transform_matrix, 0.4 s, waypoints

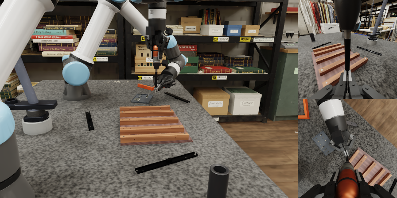R 469 211 260, 0 -1 -100, 63 -78 1, 34. L 484 231 100, -53 -77 -34, -82 57 0, 2. Camera 337 -841 379, 9 95 -30, 100 -9 1
right matrix: 0.778 0.628 0.002 0.469 0.628 -0.778 -0.010 0.211 -0.004 0.009 -1.000 0.260; gripper: 0.034
left matrix: -0.198 -0.823 -0.533 0.484 -0.278 0.569 -0.774 0.231 0.940 -0.005 -0.341 0.100; gripper: 0.002

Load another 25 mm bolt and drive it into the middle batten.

right matrix: 0.560 0.828 0.003 0.469 0.828 -0.560 -0.011 0.212 -0.007 0.009 -1.000 0.261; gripper: 0.025
left matrix: -0.197 -0.824 -0.531 0.484 -0.281 0.566 -0.775 0.230 0.939 -0.003 -0.343 0.100; gripper: 0.001
